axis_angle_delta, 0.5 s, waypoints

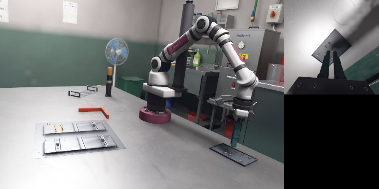R -39 439 48, 0 -1 -100, -76 -64 0, 10. Camera 711 862 376, -57 -79 -22, -82 56 10

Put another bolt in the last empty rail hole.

position: -0.4 -0.1 -3.4; rotation: 0.75 -0.41 0.52 0.4
